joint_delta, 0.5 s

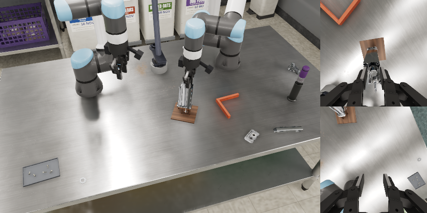R joints 4 -21 108 87 90 -51, 389 -261 341, 0 0 -100, 82 -57 0, 40. L joints 34 3 107 110 89 83, 391 36 214, 0 -1 -100, 76 -64 0, 27. Camera 1279 -348 1043, -67 19 -72, 27 96 -1

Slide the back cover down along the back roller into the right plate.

L500498496493500500495
